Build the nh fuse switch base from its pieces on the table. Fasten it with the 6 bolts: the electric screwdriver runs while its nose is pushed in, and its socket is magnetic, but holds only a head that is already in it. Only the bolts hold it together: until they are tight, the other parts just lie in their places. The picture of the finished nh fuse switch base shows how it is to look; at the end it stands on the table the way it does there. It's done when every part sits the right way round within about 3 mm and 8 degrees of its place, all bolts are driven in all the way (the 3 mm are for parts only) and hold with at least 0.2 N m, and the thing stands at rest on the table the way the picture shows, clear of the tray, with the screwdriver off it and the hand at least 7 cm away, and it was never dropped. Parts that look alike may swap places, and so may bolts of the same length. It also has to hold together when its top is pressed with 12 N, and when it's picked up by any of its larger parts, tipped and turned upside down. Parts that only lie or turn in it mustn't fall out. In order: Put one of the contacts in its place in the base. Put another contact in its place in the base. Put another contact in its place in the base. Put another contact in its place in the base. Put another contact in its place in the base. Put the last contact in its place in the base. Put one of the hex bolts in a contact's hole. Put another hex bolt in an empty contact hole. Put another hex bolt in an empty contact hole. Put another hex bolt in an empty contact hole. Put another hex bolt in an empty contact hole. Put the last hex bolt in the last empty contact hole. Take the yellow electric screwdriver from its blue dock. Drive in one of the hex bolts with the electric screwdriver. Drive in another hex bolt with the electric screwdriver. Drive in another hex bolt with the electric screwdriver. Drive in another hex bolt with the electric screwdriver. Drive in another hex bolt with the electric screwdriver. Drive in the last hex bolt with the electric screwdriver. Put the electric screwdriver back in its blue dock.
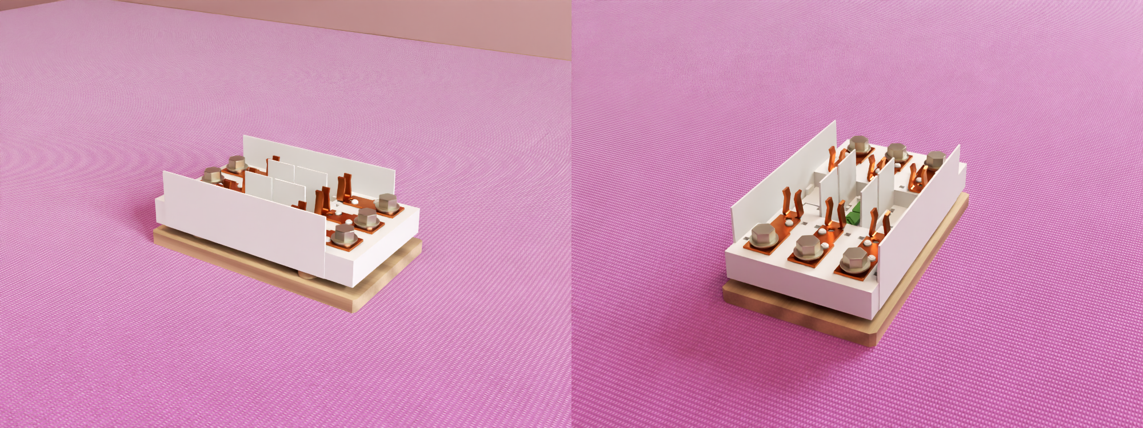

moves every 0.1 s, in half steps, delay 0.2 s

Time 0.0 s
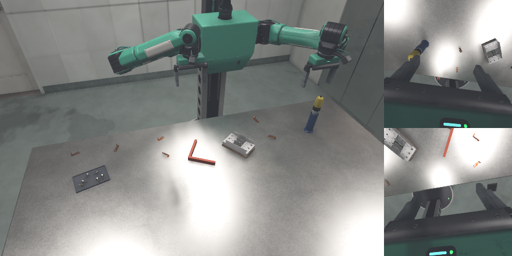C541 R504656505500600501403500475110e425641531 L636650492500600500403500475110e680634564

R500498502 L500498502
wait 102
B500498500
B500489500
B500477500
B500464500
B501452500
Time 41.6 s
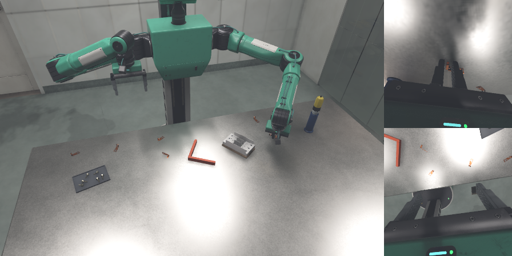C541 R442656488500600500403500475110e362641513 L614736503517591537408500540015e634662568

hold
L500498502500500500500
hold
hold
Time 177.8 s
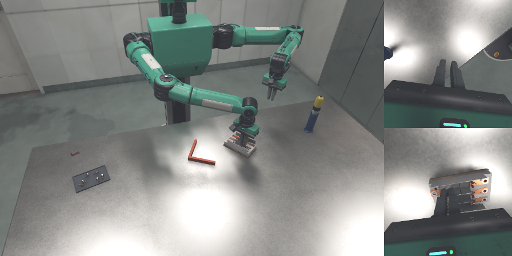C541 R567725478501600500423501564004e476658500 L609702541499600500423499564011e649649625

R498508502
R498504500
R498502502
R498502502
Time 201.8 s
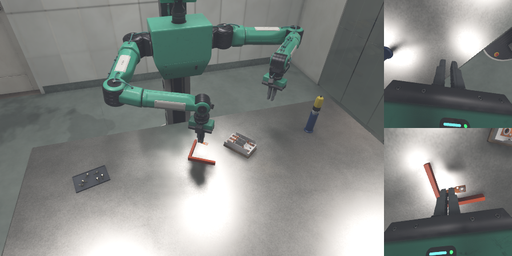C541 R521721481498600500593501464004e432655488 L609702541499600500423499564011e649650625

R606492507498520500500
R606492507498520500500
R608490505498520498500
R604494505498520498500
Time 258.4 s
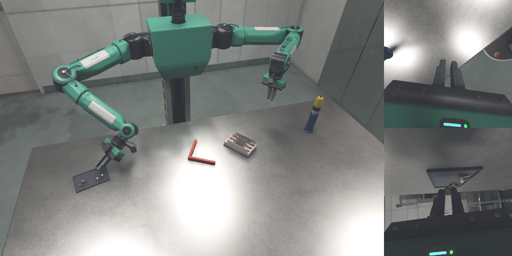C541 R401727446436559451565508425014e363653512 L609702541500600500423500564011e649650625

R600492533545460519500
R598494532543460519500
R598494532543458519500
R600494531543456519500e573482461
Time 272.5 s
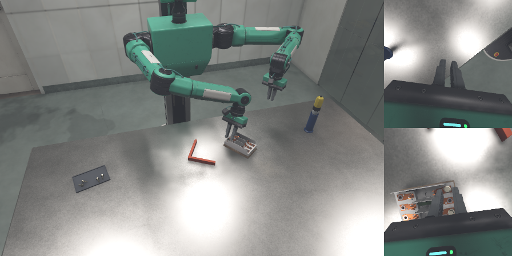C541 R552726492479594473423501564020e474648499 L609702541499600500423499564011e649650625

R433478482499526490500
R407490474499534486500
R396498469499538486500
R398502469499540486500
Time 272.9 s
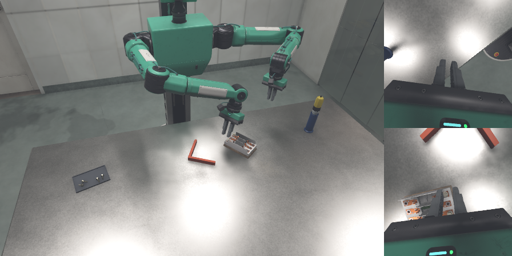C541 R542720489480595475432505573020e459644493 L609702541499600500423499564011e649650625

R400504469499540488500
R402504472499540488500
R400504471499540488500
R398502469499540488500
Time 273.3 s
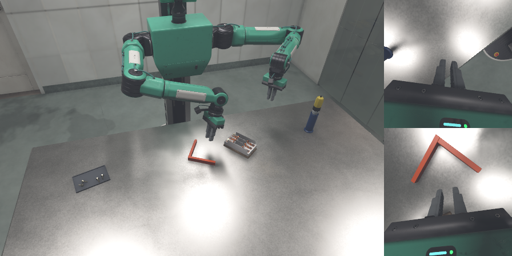C541 R521721482483596479456512589020e437645488 L609702541499600500423499564011e649650625

R400502469499538488500
R402504470501540490500
R400504469501540490500
R400504471501540490500e405502520
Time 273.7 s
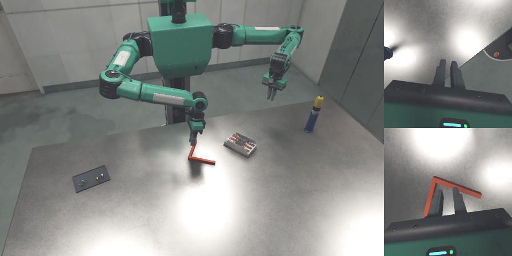C541 R503721477486597482481516597020e419645488 L609702541499600500423499564011e649650625

R400502471501540490500
R398502469501540490500
R398504469501540490500
R400504469503540490500
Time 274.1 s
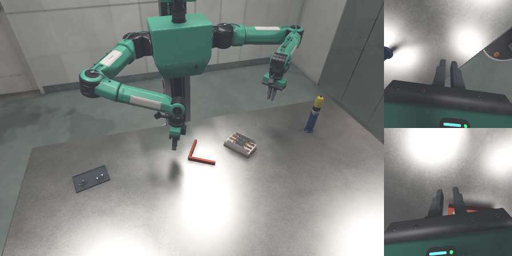C541 R482722470489598486512515598020e398646492 L609702541499600500423499564011e649649625

R400504471503540492500
R400506471503540492500e429502539
R400506471503540492500
R402502470502540494503
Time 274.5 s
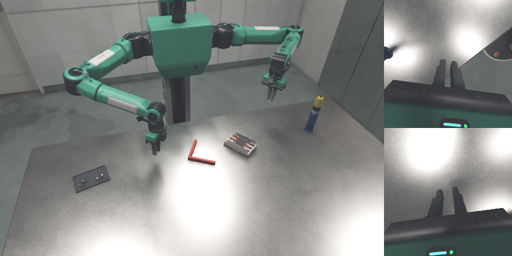C541 R458724463493599491544512589020e376648503 L609702541499600500423499564011e649649625

R400502469502540494500
R400502469502540494500
R400502469502542494496
R402502470502540494500
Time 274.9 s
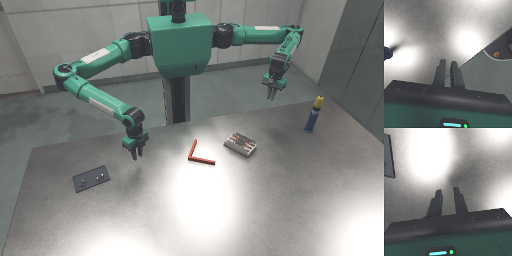C541 R440725457495600494565508575023e366649509 L609702541499600500423499564011e649649625

R402504470504540494500
R404506472504540496500e476498525
R412508472504536496500 Le500504496
R425510477502530496500e489502511
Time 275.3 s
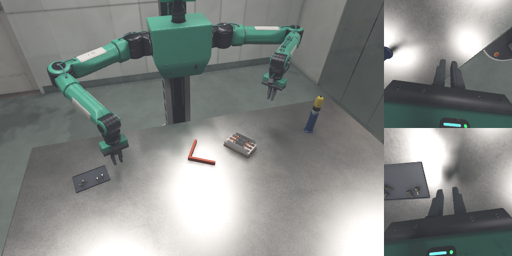C541 R419726450499600498585502553019e357650518 L609702541499600500423499564011e649649625

R453518487502520498500 Le500510496
R476512492e502498498
Le500508496
hold
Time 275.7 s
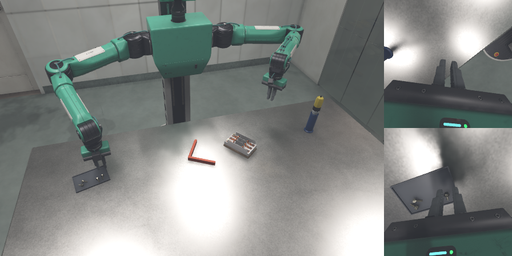C541 R403729445501600501595499532019e354651521 L609702541500600500423500564011e649649625

hold
hold
hold
hold
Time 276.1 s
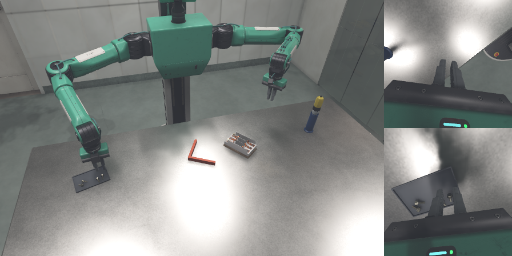C541 R403729445501600500595499532019e354651521 L609702541500600500423499564011e649650625

R500498502500502500500
hold
R500498502500500500500
hold
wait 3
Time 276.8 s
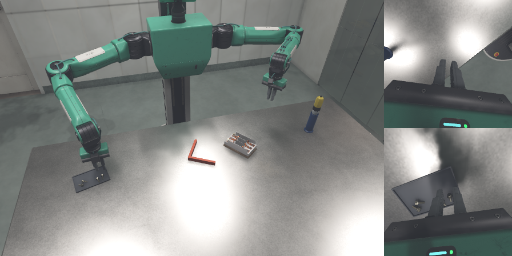C541 R403729445501600500595499532019e354651521 L609702541500600500423499564011e649650625

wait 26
R500502500500500500503
R500510496
R502518494500502502497
R503522492e513502485
R503522492498502500500 Le500502496
R502514494498502500500e509504491
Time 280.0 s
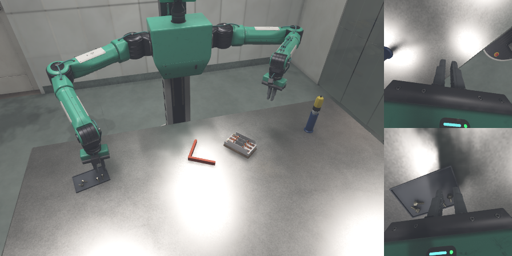C541 R403732444500600501595500531019e356652519 L609702541500600500423499564011e649651625

R502506498 Le500488496
Re504510496
R500496500500500500503
hold
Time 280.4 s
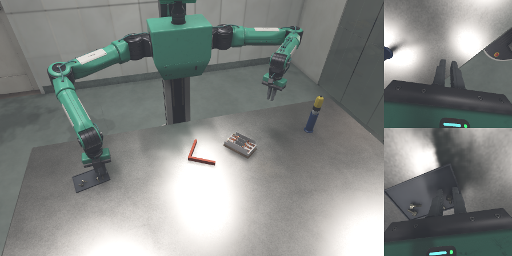C541 R404735443500600500595500530019e357652518 L609702541500600500423499564011e649650625

R500496500500500500497
R500498502
R500498502498500500497
hold
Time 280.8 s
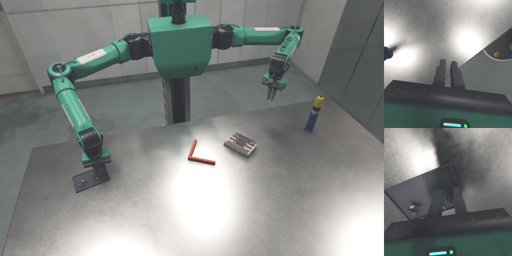C541 R404735443500600500595500530018e357653518 L609702541500600500423499564011e649650625

R500498502500500500497
hold
R500500502500500500497
hold
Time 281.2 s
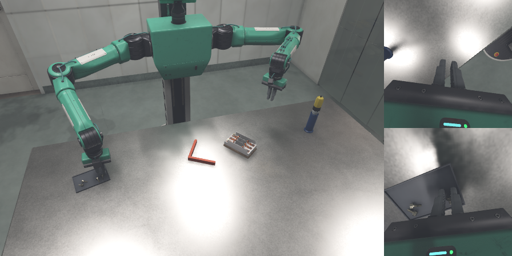C541 R404735443500600500595500530012e356653518 L609702541500600500423499564011e649650625

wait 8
R500498502
R498494504
R496490506
R493492512
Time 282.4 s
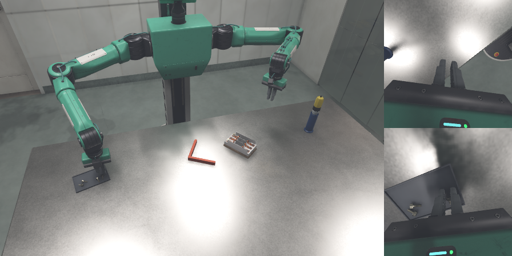C541 R404735443500600500595500530011e356653518 L609702541499600500423499564011e649650625

R491496515
R493502514
R496504506
R498504502
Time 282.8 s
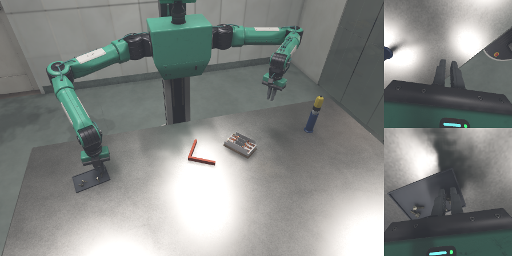C541 R402735445500600500595500530011e354652521 L609702541500600500423499564011e649650625

hold
hold
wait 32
R500498502500500500506
hold
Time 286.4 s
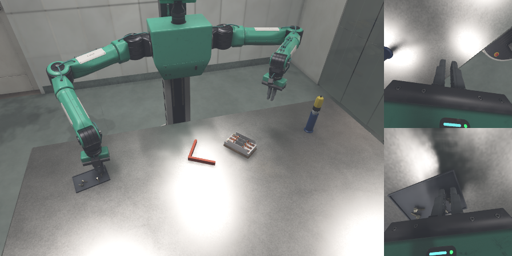C541 R402735445500600500595500530011e354652521 L609702541500600500423499564011e649650625

hold
hold
R500496502
R500492502
R500484502
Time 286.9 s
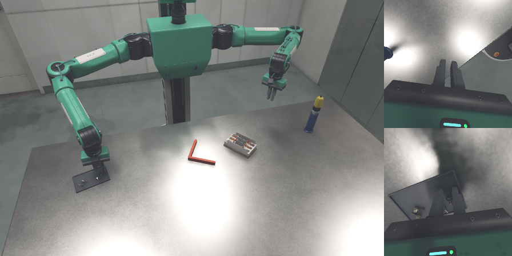C541 R402735445500600500595500530017e354652521 L609702541500600500423499564011e649650625

R500474502498500500500
R500470500492500497504
R500470498480500493500
R500474496467500488500
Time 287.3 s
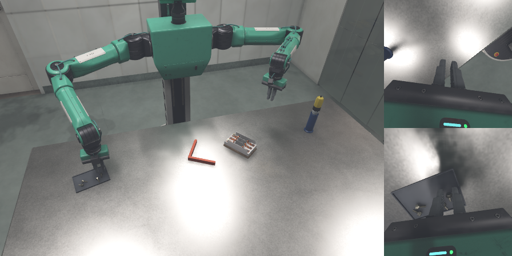C541 R402732445500600499595500530017e354652521 L609702541500600500423499564011e649650625

R500480496455500485500
R502484494447500483500
R503486492441500480500
R503492492441498480500
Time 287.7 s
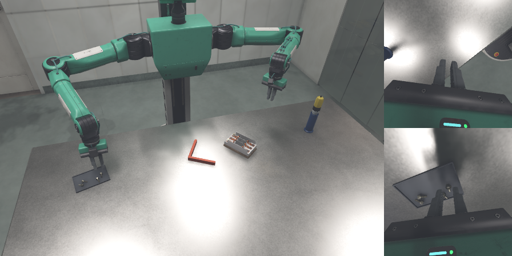C541 R402727444508596473595500530021e346651531 L609702541499600500423499564011e649650625

R503496492443498482500
R504502494453498485500
R504508498471498488500
R502510502486500493500
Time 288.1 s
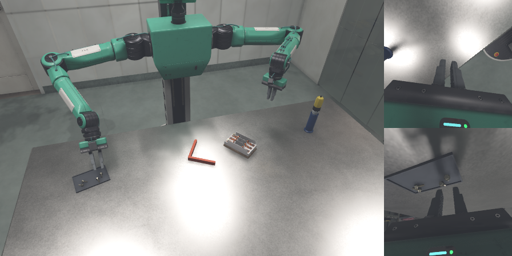C541 R403726442521573435595500531021e338653546 L609702541500600500423499564011e649650625

R500506502
R500500502498500500500
hold
hold
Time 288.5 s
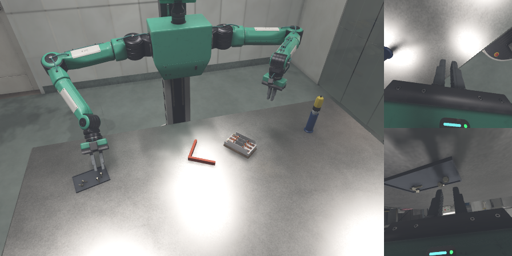C541 R403728442523568431595499531021e337653547 L609702541500600500423499564011e649650625

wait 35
R500500500
R500508500
R500514500500498500503
R500518498e507498486
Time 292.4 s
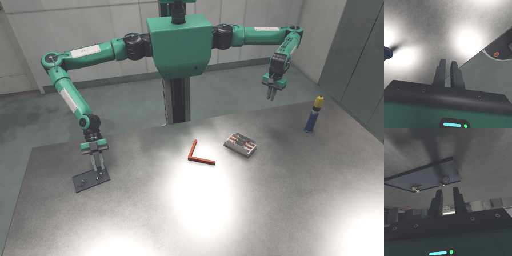C541 R403728442523568431595500531021e337654547 L609702541500600500423499564011e649650625

R500520496500498500496
R500518498
R500516500
R500508500
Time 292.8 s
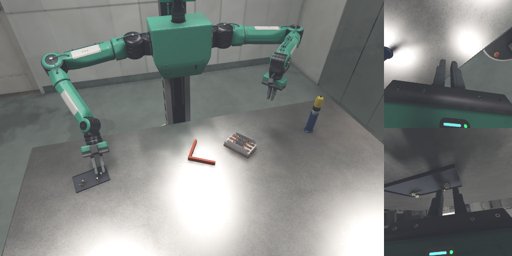C541 R403732441524568431595499532020e338653545 L609702541499600500423499564011e649649625

R500504500
hold
R500498502500500502503
R500498502500500502495
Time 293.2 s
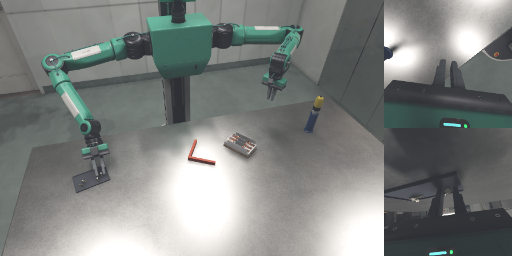C541 R403734441524568431595499532020e339654544 L609702541500600500423499564011e649649625

R500498502498500500495
R500498502498500500495
R500498502500500500500
R500498502500500500496
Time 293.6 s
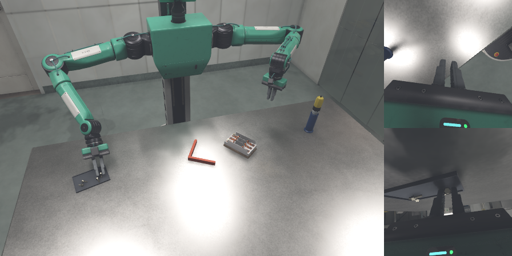C541 R403734441524568431595500532015e339655544 L609702541500600500423499564011e649649625

R500498502500500500504
hold
R500498502
hold
hold
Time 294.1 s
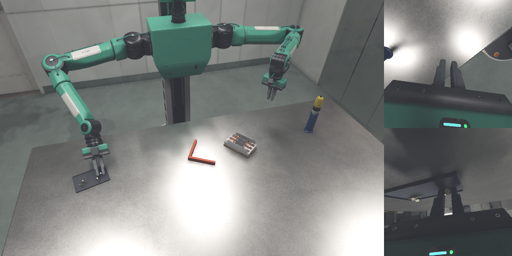C541 R403734441524568431595500532014e339655544 L609702541500600500423499564011e649649625

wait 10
R500496502
R500490502
R502480502
R504470502
R522466505504502496500
R551466511512504493500
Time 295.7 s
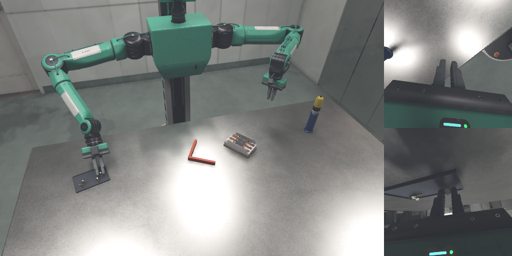C541 R403732441524568431595500532014e338654545 L609702541500600500423499564011e649649625

R579474519519506491500
R595484524521508491500e527502450
R602494527523510489500
R608494527525512490500
